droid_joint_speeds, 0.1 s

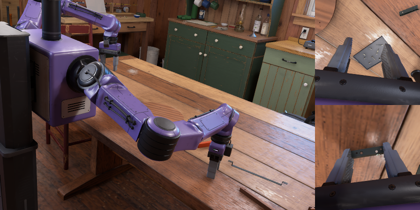R joints 138 104 35 106 -70 -103 107, 387 -518 20, 0 0 -100, 92 38 0, 55. L joints 138 47 46 110 -35 -88 102, 470 215 181, -1 -4 -100, -50 87 -3, 54. Torso joints 661. Base. Camera -475 -987 639, 69 62 -38, 70 -71 12

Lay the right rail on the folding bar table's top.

[0.04, -0.24, 0.10, 0.14, 0.57, -0.23, -0.24, 0.52, -0.33, 0.29, 0.21, -0.09, 0.21, 0.48, -0.53, 0.61, 0.000, 0.000, 0.000, 0.00]
